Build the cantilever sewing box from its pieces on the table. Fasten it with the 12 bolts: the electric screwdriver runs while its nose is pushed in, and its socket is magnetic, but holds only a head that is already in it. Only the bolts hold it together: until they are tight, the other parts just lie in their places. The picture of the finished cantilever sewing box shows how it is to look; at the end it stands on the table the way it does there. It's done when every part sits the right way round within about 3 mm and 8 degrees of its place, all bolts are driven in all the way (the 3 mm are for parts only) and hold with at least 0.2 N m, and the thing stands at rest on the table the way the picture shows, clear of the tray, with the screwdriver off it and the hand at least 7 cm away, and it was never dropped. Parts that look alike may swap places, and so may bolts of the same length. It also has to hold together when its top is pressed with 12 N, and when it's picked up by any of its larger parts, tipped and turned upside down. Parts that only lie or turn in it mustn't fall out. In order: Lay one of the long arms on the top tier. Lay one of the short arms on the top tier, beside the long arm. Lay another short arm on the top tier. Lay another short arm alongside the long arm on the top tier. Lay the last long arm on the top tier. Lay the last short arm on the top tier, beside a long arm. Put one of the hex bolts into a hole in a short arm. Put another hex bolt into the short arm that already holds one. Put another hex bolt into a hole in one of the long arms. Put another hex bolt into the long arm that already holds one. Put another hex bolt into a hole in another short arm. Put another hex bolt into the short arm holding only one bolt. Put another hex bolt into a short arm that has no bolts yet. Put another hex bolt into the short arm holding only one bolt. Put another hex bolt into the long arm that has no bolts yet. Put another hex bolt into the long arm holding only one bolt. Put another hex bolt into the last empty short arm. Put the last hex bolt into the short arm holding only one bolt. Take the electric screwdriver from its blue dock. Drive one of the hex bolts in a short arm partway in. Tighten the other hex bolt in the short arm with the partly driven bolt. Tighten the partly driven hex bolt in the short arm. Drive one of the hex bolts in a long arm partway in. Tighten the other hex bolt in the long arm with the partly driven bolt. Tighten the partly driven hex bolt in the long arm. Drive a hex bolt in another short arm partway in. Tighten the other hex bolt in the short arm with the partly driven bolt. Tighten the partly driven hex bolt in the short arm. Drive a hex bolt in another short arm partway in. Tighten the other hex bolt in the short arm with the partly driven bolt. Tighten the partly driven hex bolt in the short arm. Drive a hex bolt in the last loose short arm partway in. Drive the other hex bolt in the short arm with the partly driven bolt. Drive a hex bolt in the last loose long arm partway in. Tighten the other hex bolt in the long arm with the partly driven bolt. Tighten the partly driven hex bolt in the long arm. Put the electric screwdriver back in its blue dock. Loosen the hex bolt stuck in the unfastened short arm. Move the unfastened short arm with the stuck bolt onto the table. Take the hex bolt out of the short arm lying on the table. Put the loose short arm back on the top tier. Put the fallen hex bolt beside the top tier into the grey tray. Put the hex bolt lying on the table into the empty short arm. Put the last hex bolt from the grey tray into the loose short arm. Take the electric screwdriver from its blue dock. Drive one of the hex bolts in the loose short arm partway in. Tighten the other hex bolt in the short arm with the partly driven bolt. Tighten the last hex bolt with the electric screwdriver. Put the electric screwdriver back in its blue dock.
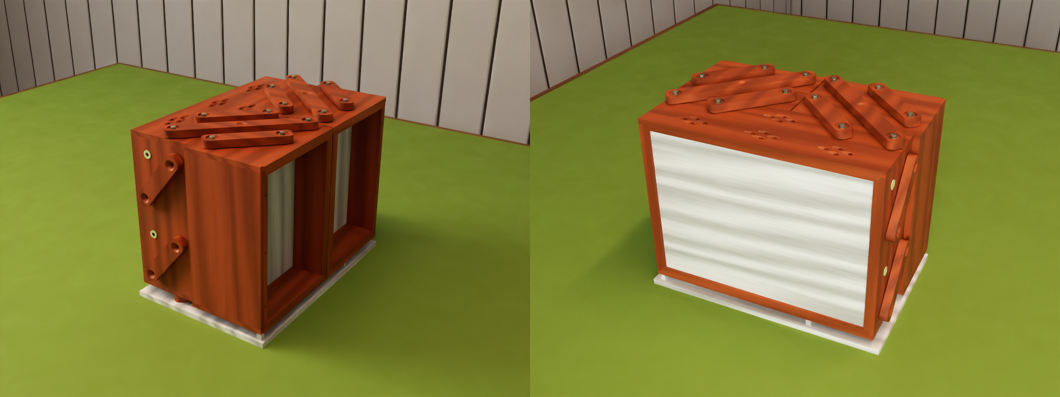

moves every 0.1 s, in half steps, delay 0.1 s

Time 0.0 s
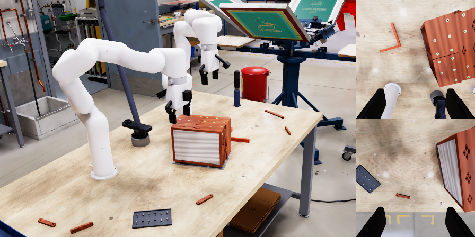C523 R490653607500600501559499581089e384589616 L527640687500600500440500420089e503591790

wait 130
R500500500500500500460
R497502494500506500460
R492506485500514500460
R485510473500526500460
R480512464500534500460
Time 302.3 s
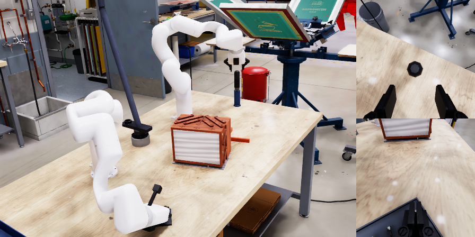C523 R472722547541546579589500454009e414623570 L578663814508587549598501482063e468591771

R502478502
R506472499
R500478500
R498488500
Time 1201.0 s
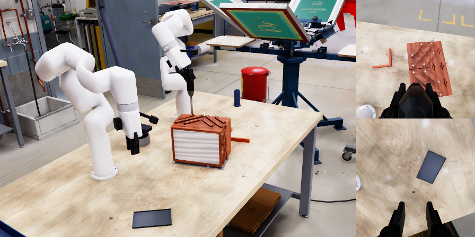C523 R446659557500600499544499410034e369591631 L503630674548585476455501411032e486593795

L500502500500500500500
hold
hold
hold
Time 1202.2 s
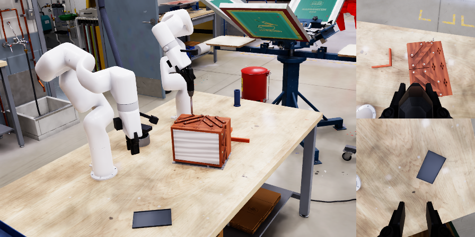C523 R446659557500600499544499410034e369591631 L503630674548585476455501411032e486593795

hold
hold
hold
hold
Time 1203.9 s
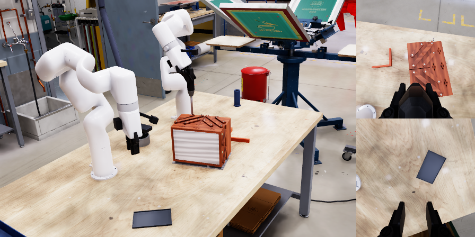C523 R446659557500600499544499410034e369591631 L504630675547585476455500411032e486593795

L502500496
L498500496
hold
L496500500
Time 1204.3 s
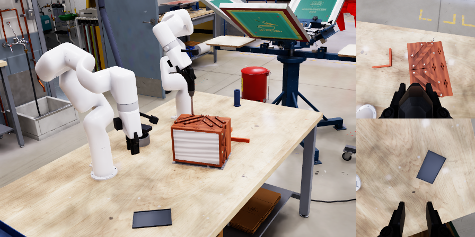C523 R446659557500600499544499410034e369591631 L504630674547585477455501411032e486593794

hold
L498502502
L500502502
hold
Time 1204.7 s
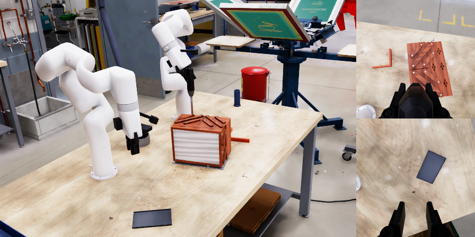C523 R446659557500600499544499410034e369591631 L503630674548585476455501411032e486593794

L502500502
hold
hold
L500500498
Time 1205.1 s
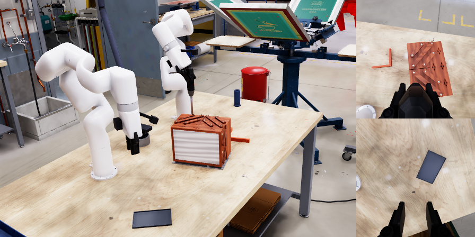C523 R446659557500600499544499410034e369591631 L503630675547585476455500411032e486593795

hold
hold
hold
hold
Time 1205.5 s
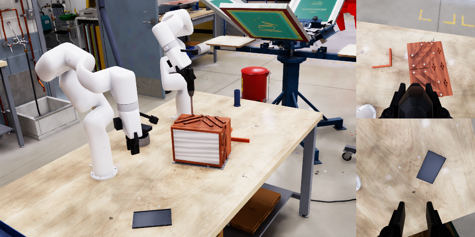C523 R446659557500600499544499410034e369591631 L503630674548585477455501411032e486593794

hold
hold
L500502502
L498502504
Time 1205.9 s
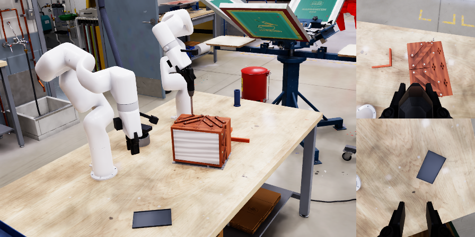C523 R446659557500600499544499410034e369591631 L503630674548585476455501411032e486593794

L500502504
L504500502
L506500499
L506500497
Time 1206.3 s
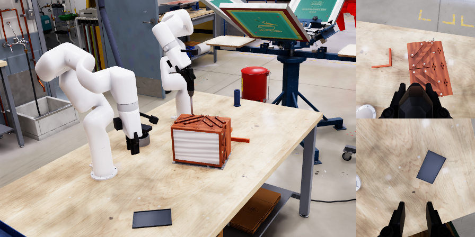C523 R446659557500600499544499410034e369591631 L503630675547585476454500411032e486593795

L502500496
L502500496
L500500496
L498500498
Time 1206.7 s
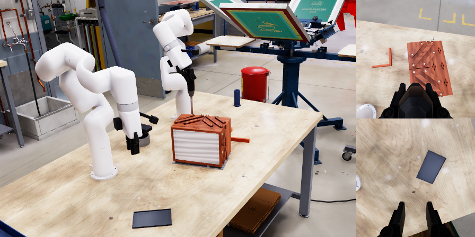C523 R446659557500600499544499410034e369591631 L504630675547585477454501411032e486593794

L496500500
L496502502
hold
L502500502
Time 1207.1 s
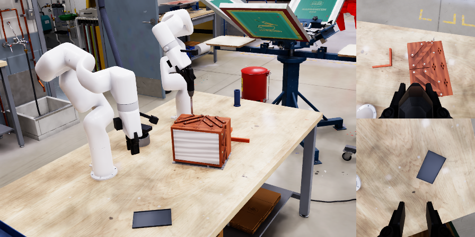C523 R446659557500600499544499410034e369591631 L503630675548585477455501411032e486593794

hold
L504502502
L502502500
hold
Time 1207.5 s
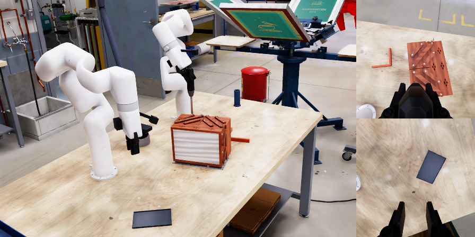C523 R446659557500600499544499410034e369591631 L503630675547585476454500411032e486593795

hold
hold
hold
hold
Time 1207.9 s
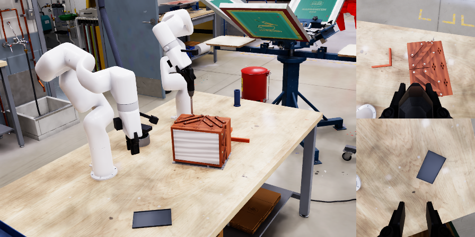C523 R446659557500600499544499410034e369591631 L503630675547585476455500411032e486593795

hold
hold
hold
L500500500
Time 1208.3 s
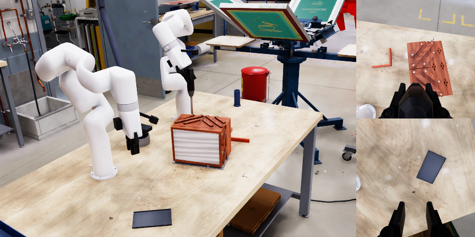C523 R446659557500600499544499410034e369591631 L503630675547585476454500411032e486593795

hold
hold
hold
hold
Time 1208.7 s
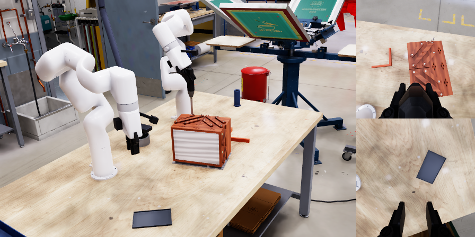C523 R446659557500600499544499410034e369591631 L503631675547585476455500411032e486593795

hold
hold
hold
hold
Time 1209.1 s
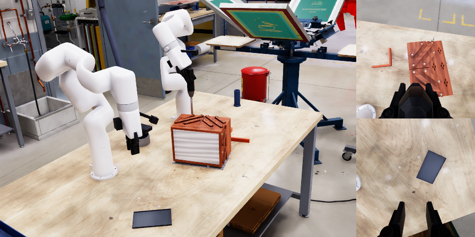C523 R446659557500600499544499410034e369591631 L503631675547585476455500411032e486593795

hold
hold
hold
L500498498
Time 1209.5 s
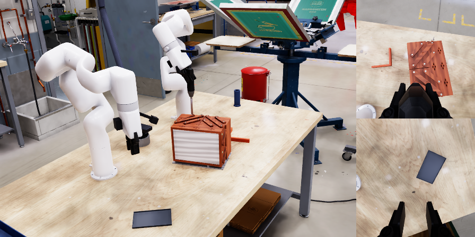C523 R446659557500600499544499410034e369591631 L503631675547585476455500411032e486593795

L500500498
L500502498
L500504500
L502506500
